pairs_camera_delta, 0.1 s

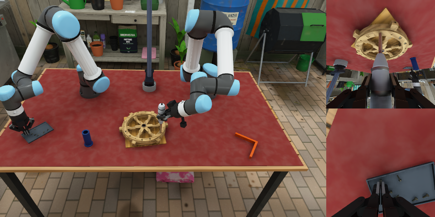R -781 129 1293, -5 75 66, 84 -32 43, 2. L -2 32 1202, -66 19 73, -56 52 -64, 37. Camera 1001, 4 -76 -65

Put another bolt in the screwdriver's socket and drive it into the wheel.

R: position x=+0 y=-2 z=-2 grip=-2 | L: position x=+0 y=+3 z=+3 rotation rx=-0.3 ry=+0.0 rz=+0.0 grip=-10
